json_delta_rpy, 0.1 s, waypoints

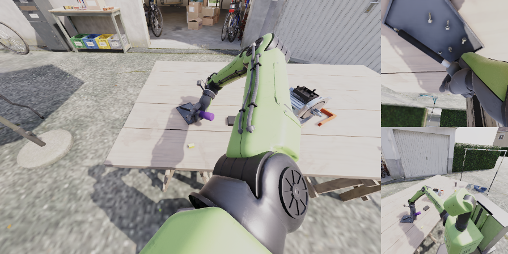R 395 -364 64, 7 99 8, -25 9 -96, 0, tips 10 59 119, 19 47 119, 6 45 75, -9 37 67. Base. Head -48 50. Camera 102 -58 493, 43 -48 -77, -74 -67 0

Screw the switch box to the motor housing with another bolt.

{"arm": {"position": {"x": -7.0, "y": -3.0, "z": 6.0}, "rotation": {"roll": 2.6, "pitch": -0.3, "yaw": -1.0}, "thumb": {"thumb_x": 9.6, "thumb_y": 23.5, "thumb_z": -14.0}, "index": {"index_x": 2.1, "index_y": -14.1, "index_z": -8.5}, "middle": {"middle_x": 0.0, "middle_y": -1.1, "middle_z": -2.9}, "ring": {"ring_x": 0.3, "ring_y": 1.2, "ring_z": -5.2}}, "base": {"forward": 0.2, "left": 0.0, "turn_left": 0.1}, "head": {"pan": 0.9, "tilt": 0.4}}
